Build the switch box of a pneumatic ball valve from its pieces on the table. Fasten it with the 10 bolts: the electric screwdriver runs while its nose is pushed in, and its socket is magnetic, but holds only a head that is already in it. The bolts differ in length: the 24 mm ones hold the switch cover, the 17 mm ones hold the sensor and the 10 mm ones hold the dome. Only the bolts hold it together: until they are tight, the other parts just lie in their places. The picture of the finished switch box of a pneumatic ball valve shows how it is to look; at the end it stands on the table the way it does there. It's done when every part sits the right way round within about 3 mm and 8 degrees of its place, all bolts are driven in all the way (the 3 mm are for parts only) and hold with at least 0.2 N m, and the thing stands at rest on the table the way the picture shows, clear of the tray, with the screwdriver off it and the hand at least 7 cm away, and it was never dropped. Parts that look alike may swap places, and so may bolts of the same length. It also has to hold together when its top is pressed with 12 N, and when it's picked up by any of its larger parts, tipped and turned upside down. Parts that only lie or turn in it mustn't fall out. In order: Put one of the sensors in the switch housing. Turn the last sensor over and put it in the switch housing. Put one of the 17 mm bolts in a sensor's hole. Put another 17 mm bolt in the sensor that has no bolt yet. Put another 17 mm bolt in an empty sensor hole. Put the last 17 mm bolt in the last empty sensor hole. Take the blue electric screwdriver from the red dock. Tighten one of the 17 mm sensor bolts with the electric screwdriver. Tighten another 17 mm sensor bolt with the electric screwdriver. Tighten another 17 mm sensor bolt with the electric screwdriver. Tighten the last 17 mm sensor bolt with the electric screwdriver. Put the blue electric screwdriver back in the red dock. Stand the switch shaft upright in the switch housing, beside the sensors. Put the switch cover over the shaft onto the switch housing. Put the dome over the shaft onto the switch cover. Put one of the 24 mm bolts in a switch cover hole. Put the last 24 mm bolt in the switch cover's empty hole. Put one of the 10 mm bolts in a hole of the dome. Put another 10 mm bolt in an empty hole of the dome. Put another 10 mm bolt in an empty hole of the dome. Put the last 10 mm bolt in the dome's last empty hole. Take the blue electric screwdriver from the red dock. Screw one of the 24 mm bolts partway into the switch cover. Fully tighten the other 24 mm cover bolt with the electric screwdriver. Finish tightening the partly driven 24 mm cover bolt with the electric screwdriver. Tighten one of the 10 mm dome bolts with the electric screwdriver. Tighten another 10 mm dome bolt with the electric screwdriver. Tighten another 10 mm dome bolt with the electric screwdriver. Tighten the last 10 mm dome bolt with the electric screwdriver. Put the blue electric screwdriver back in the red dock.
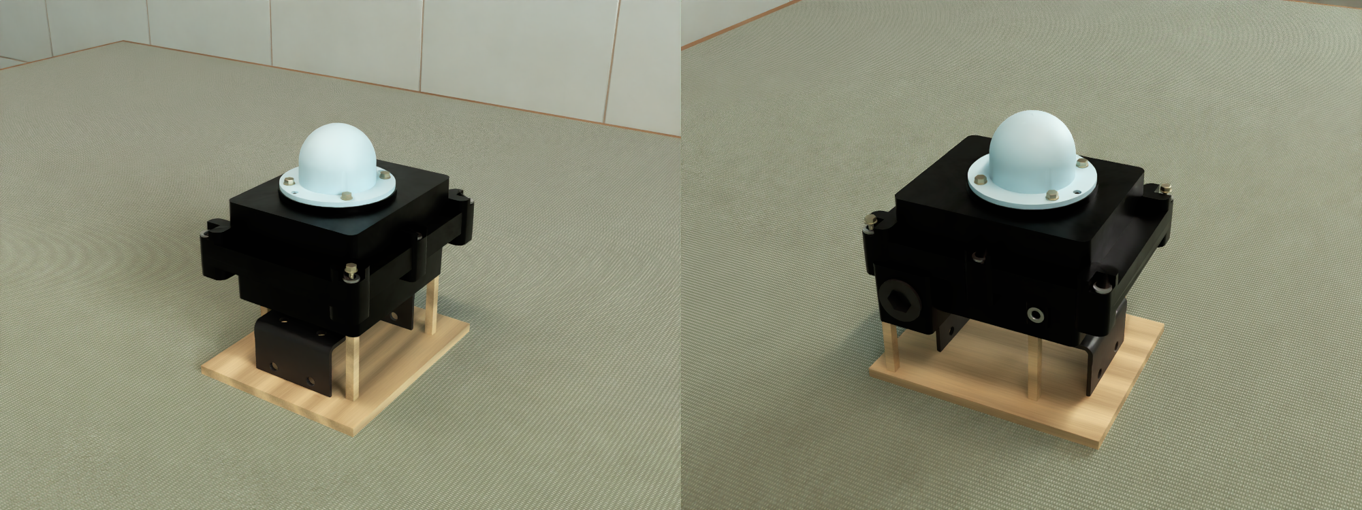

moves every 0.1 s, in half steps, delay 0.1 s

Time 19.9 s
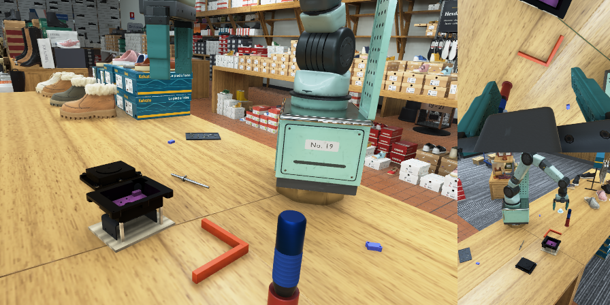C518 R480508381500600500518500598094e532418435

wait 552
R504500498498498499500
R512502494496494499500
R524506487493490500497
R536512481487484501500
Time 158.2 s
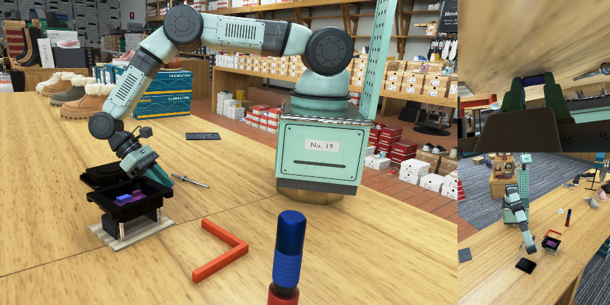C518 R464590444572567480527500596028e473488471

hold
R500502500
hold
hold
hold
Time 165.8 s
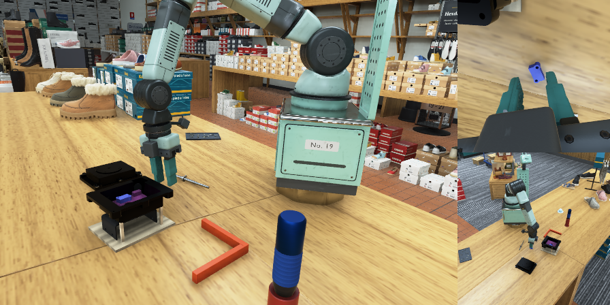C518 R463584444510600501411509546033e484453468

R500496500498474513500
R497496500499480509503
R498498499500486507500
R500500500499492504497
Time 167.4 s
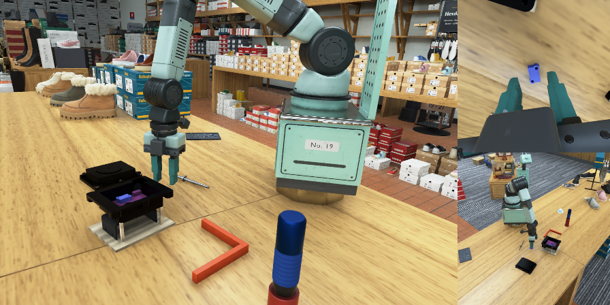C518 R463584444500600500404500527036e486449463

hold
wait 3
R500500500500500500503
hold
hold
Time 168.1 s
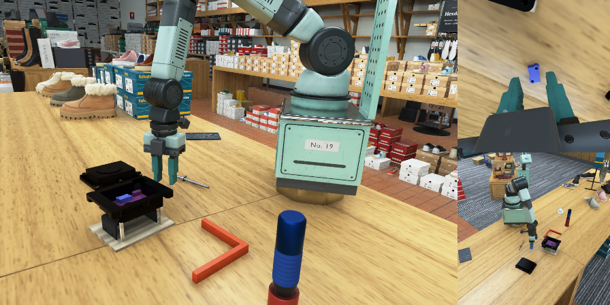C518 R463584444500600500404500527036e486449463

R500500500500500500497
hold
hold
hold
hold
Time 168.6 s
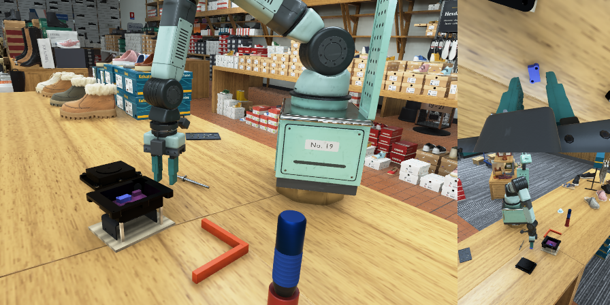C518 R463584444500600500404500527033e486449463

hold
hold
R500500500500500500503
hold
hold
R500500500500500500497
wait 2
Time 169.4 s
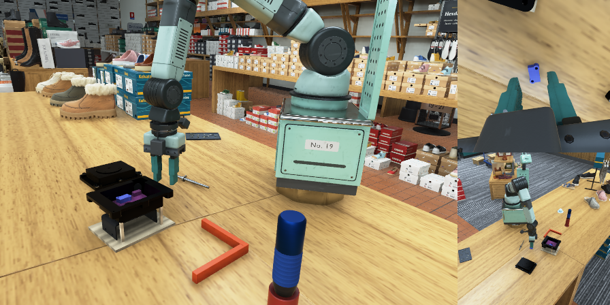C518 R463584444500600500404500527036e486449463

hold
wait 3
R500500500500500500503
hold
R500500500500500500497
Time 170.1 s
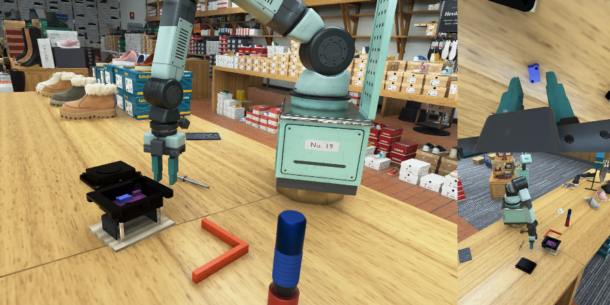C518 R463584444500600500404500527033e486449463

hold
hold
R500500500500500500497
hold
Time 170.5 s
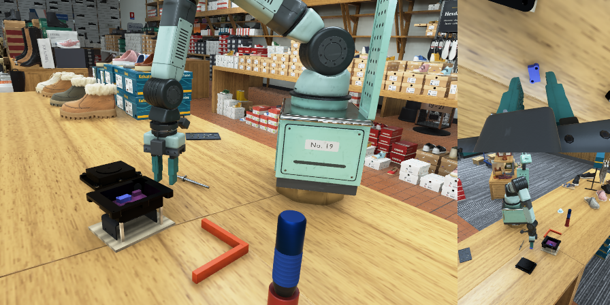C518 R463584444500600500404500527032e486449463

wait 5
R500504500
R500508500
R498514499
R500520497501500498500
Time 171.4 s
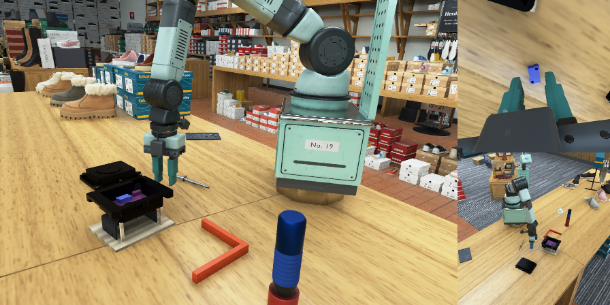C518 R462584444500600500404500527030e486449463

R501522498501502498500
R500522500
R498518499
R498514499
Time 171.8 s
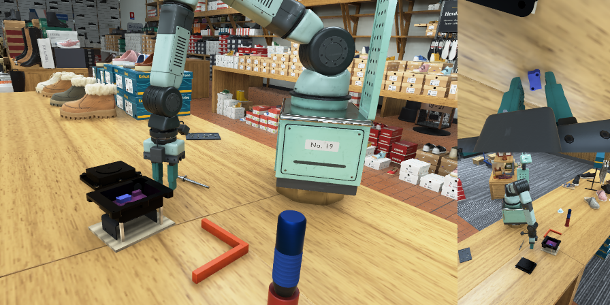C518 R462589444501600501404500528030e484453461

R500510500
R502508501
hold
R500504500
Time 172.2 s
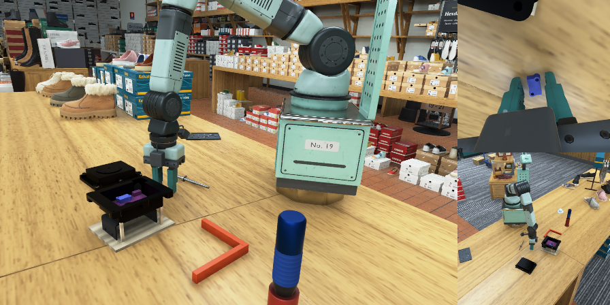C518 R462591444500600500404500528030e483455460

R500502500500500500497
hold
hold
R500500500500500500497
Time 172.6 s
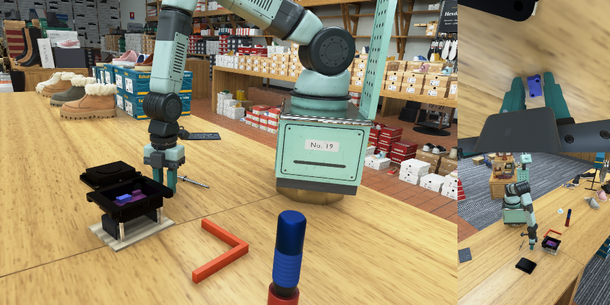C518 R462592444500600500404500528027e483455460

hold
R500500500500500500497
hold
R500500500500500500497
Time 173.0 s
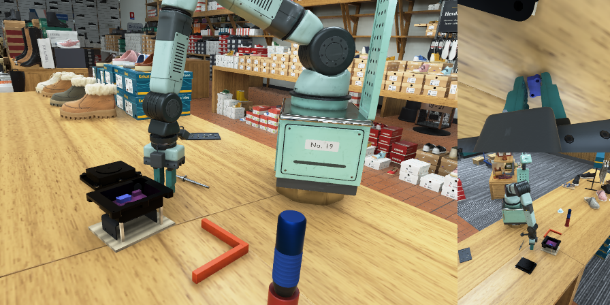C518 R462592444500600500404500528021e483455460

hold
R500500500500500500497
hold
R500500500500500500497
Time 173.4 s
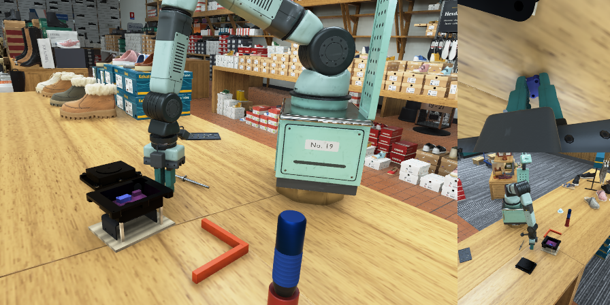C518 R462592444500600500404500528016e483455460

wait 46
R500498500
R500494500
R500482497
R498470496502496501500
R495454489502492501500
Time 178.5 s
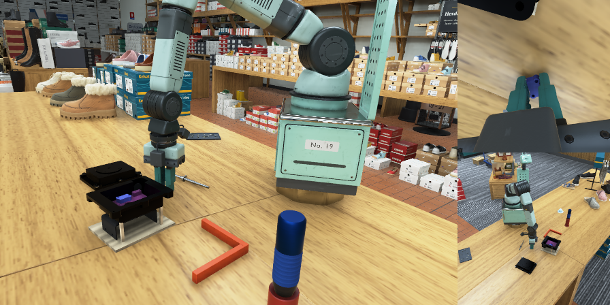C518 R462590444500600500404500528016e483454460

R491438481503486500500
R486426475504480501500
R482418467504474501500e529456518
R479418461504470501500
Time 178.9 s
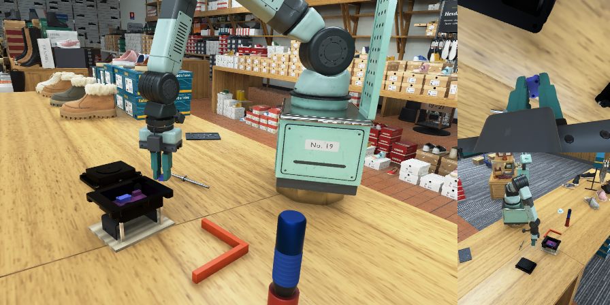C518 R461580441500600502402499520016e488445462

R477420457504466501500
R479428453506464499500
R479436451504464498500
R480450449501466498500
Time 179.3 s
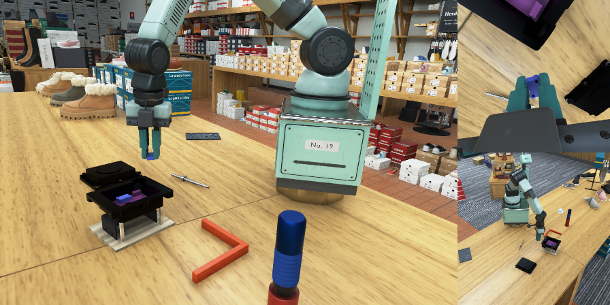C518 R456562432498600505400498497016e494438464

R479458443501464498500
R483472441501464498500
R486484441500464497500
R487496439497464498500
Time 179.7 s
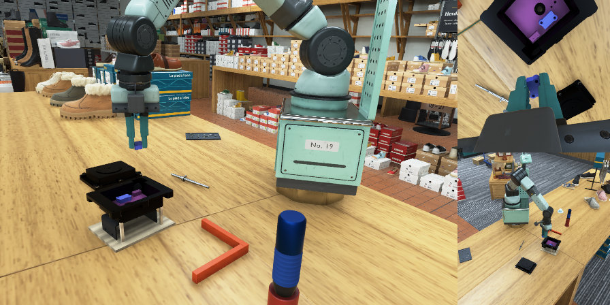C518 R452551420498600507405500468016e494439462

R487510439497464498500
R488524440497466498500
R492534443495468497500
R496542450494472498500
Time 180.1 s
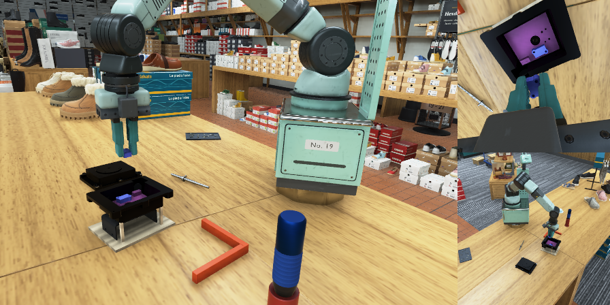C518 R449553407499600504417501445016e489445457

R496546460496478499500
R496542475497486500500
R498536486498494499500
R499524494498498499500
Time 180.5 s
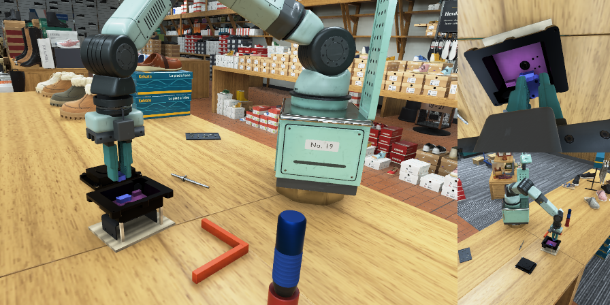C518 R449562398500600501427500431016e484454452

R501514498
R500506500
hold
hold
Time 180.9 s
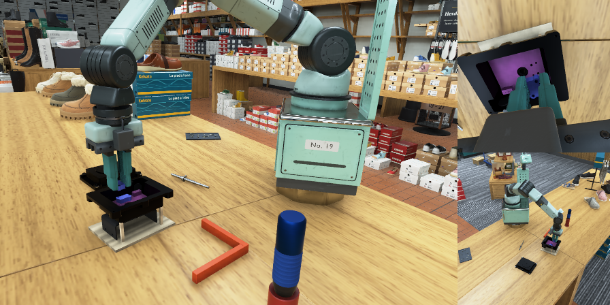C518 R449566397500600501428501431016e483457452

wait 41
R500504500
R502508501
R502512501
R500516500
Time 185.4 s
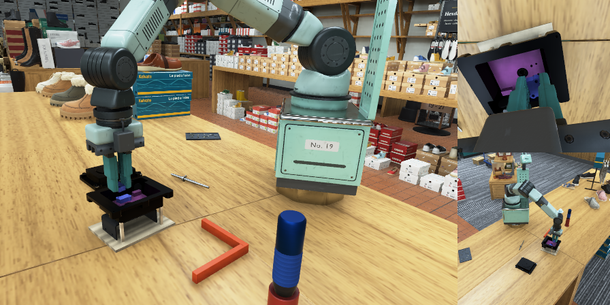C518 R449567397500600501428500431016e483457452

R500520500
R502522501500502500500
R503520500
R501516498
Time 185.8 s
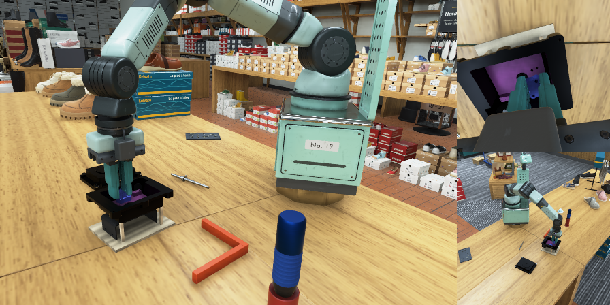C518 R449571398500600501427501431016e482460451

R500514497
R500512497
R500510497
R498510499
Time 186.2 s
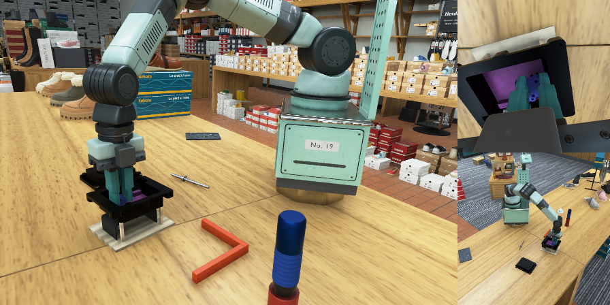C518 R449574397500600500427500431016e481462450

R500508500
R500506500
R499506502
hold
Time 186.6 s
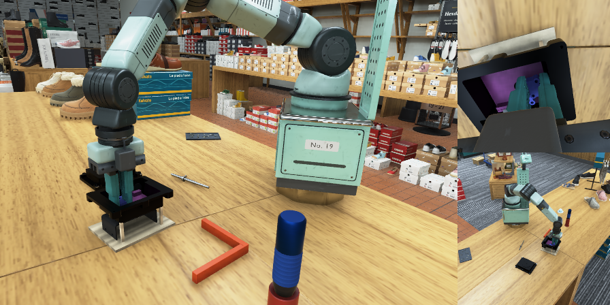C518 R449575397500600501427500431016e481463449

R499504502
hold
R499504502
hold
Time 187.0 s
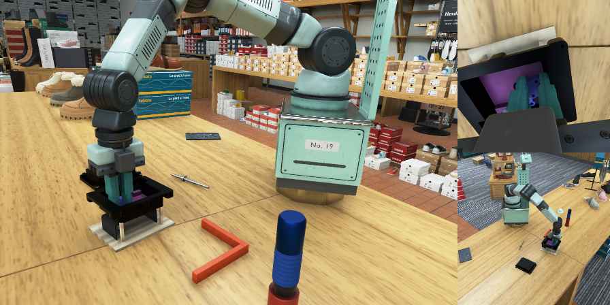C518 R449576397500600501427500431016e481463449

R500502500
hold
R500502500
R500502500
R500502500
hold
hold
R500502500
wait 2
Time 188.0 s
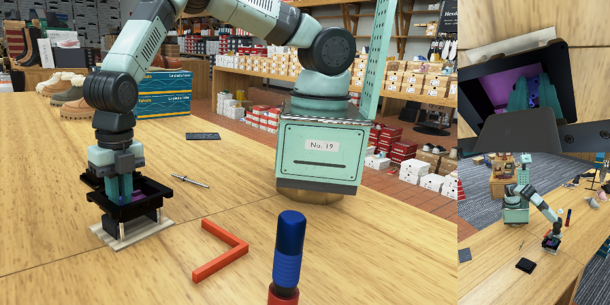C518 R448577397500600500427500431016e480464449

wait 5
R500502500
hold
hold
hold
hold
Re517480466
hold
hold
hold
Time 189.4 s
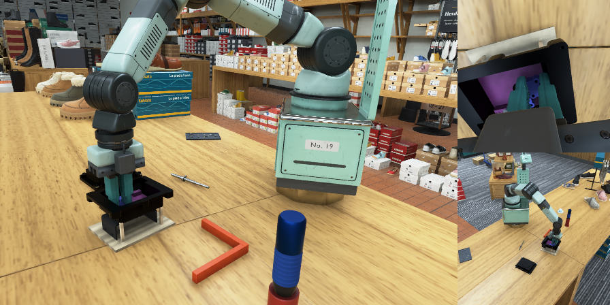C518 R448577397500600500428500431016e483461445

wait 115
R500502503500500500503
hold
R500500500
R501496498
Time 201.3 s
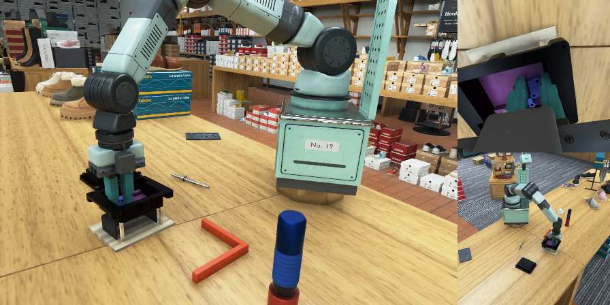C518 R449577397500600500427500431019e483461445

R500492500
R500484500
R500478500
R498470503
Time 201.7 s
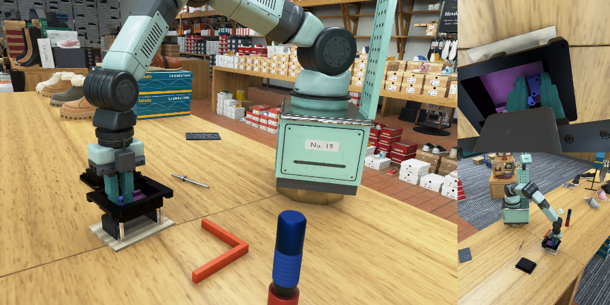C518 R449576397500600500427500431019e483460445

R493466510499504502500
R487464522498510503500
R479468537498518503500
R469474554498524503500
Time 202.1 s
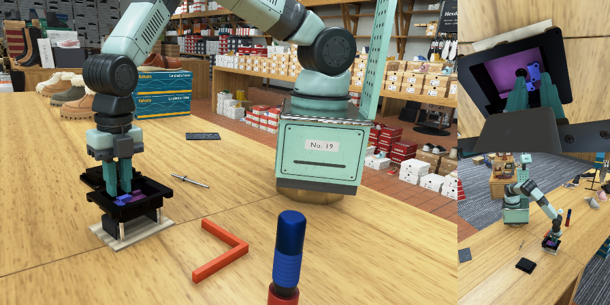C518 R447569400499600500425499434019e485455448

R462482567497530505500
R458488576495534507500
R459492581495536507500
R463496587495536507500
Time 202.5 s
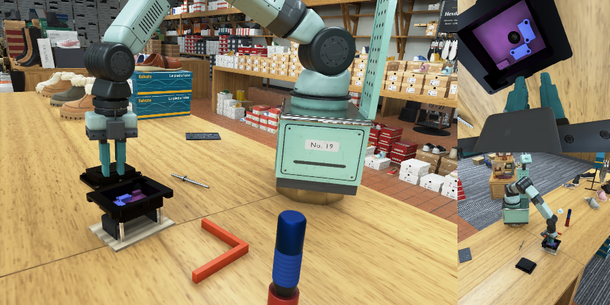C518 R440564413495600497413494451019e486451456

R467496584494534505500
R469498588494534505500
R469496588495536507500
R476496586495536507500
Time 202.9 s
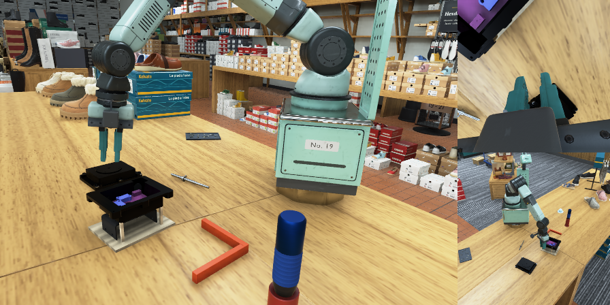C518 R432564431490599495404489475019e487448467

R478498590495536507500
R481498592495536507500
R483498589493536507500
R488500590493534507500
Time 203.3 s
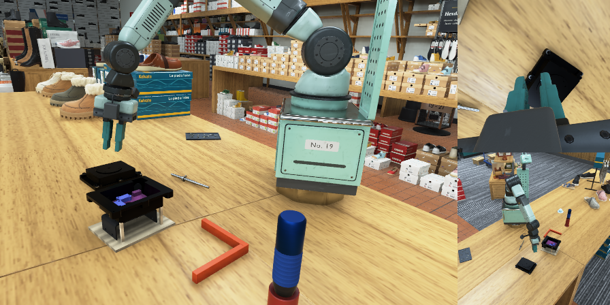C518 R428563448485599495401484499019e488446475

R491502592494536505500
R493502589495534507500
R496502593495534507503
R502502594493534507500
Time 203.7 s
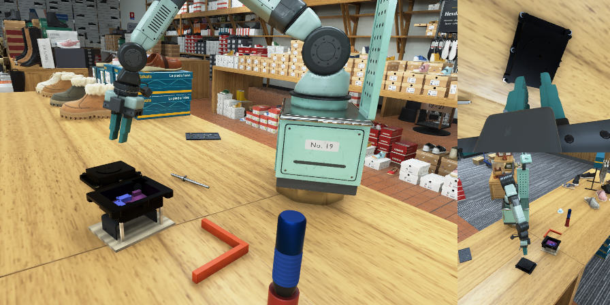C518 R425563469478597495406480528019e491445484

R506504595493536507500
R508504592494536508497
R510504590494534508500
R516504592494534505500
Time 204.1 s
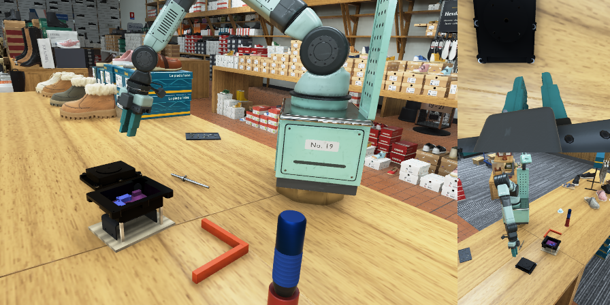C518 R426564489472596497418477553022e494444494

R520506596493536507500
R521506591493534507500
R526504592493534507500
R530506590494534508500
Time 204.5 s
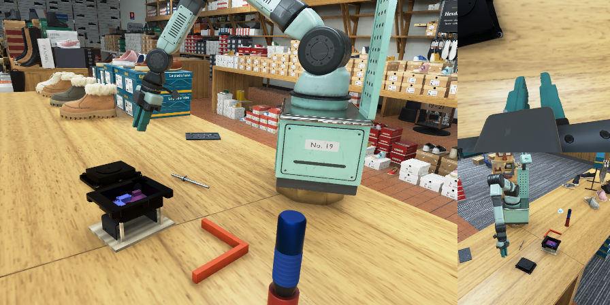C518 R429565509467594500436477573019e498445504

R531508588494534508503
R534508590493536510500
R540508589493536510497
R542508586491534509500
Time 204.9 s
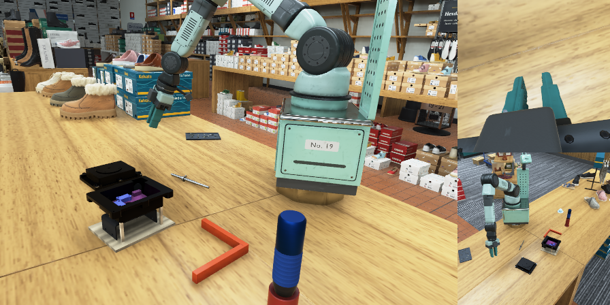C518 R436566529461592505458478588022e505446515

R545508588491534509500
R548508588493534510500
R551510583493534510500
R554512580493534510500
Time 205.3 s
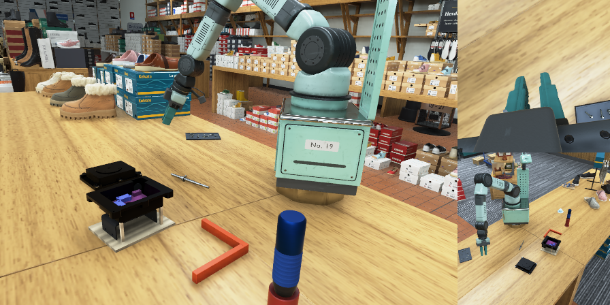C518 R444568545457590509480481596019e513448526

R560514582493536510500
R560514577493534510500
R563514574495534511503
R567514572495534511500
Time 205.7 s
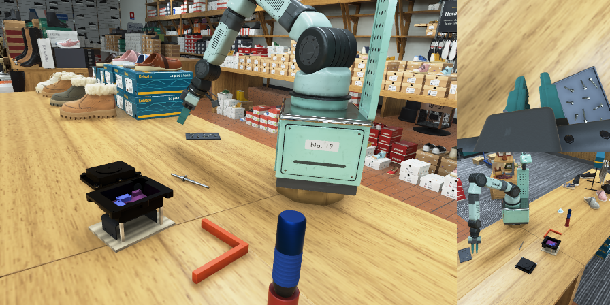C518 R455570562454588516506486599019e524451536

R569516571494534513500
R572518568494534513497
R574520565494534513500
R568520556495530511500
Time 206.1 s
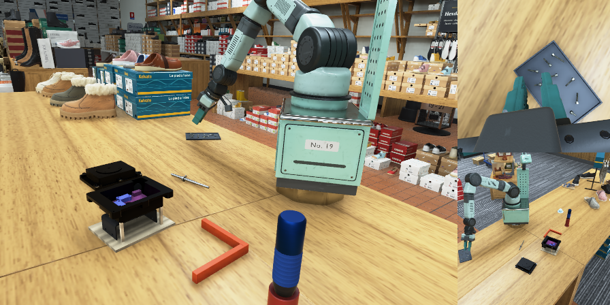C518 R470574577452584523532492595022e538455545

R563518550496526509497
R544514534497518508500
R528508522499510504500
R516506512499506502500
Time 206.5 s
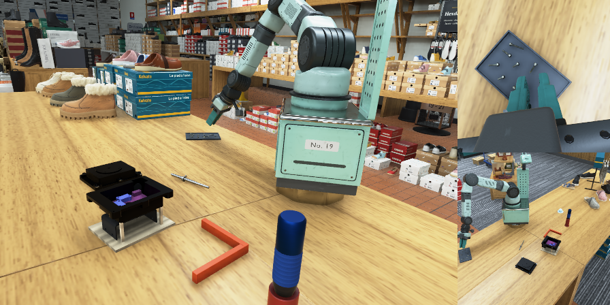C518 R484578590451582531552499586016e550460550

hold
hold
hold
hold
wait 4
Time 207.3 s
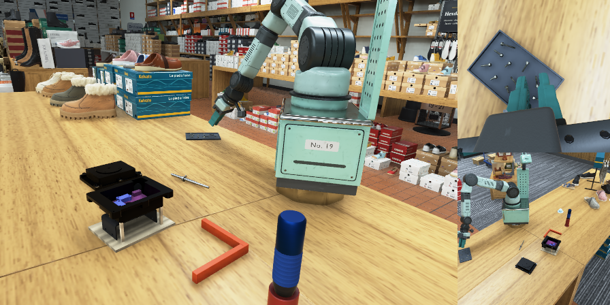C518 R486579591451581531554500584016e551461551

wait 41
R500504500503500502500
R502510501507502505500
R502520501511502513500
R500526500514502518500
R499528502515502520500
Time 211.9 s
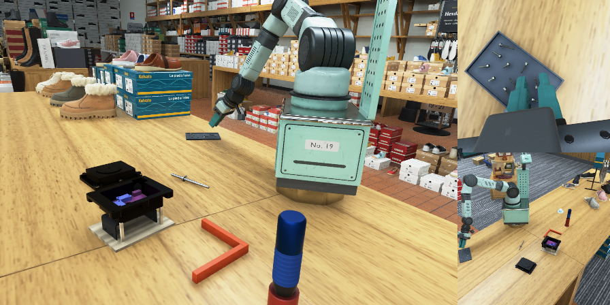C518 R486580591449579534555499584016e553464553

R497526500512500521500
R499522502507500517500
R498518503505500511500
R496512502
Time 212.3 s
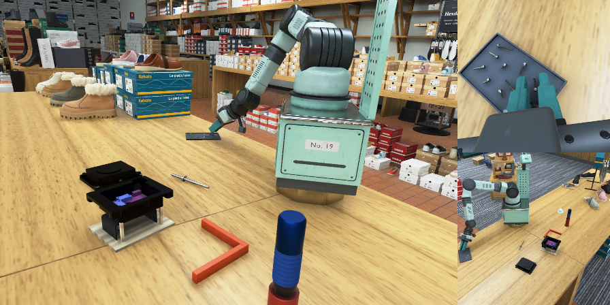C518 R486586591439567542555499583016e562477557

R497510500
hold
hold
hold
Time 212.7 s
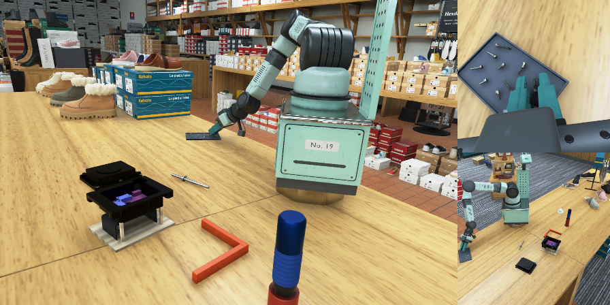C518 R485588592437565542555500583016e563480558

R502500501
hold
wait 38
R497502500
R497506500
